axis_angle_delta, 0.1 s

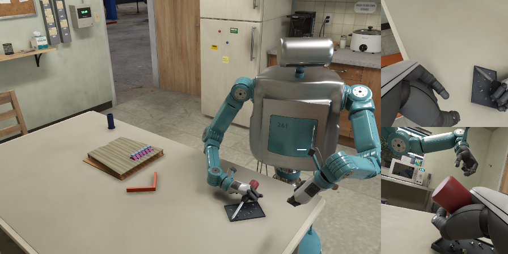R 381 -94 19, -2 76 -65, 61 52 59, 0, tips 35 64 102, 20 38 67, 5 38 65. L 510 35 178, -66 -34 -68, -74 44 50, 14, tips 15 -26 124, 15 -68 125, 7 -44 74. Base. Camera 1510 19 899, -85 -31 -43, -33 94 -3

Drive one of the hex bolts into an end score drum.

right position: 0.2 -0.1 0.1; rotation: -0.17 0.96 -0.20 0.2; thumb: 0.0 0.1 -0.1; index: 0.2 1.0 -0.9; middle: 0.0 0.8 -0.7
left position: 0.0 0.0 0.0; gripper: 1.4; thumb: 0.0 0.0 0.0; index: 0.0 0.0 0.0; middle: 0.0 0.0 0.0
base: 0.0 0.0 0.0
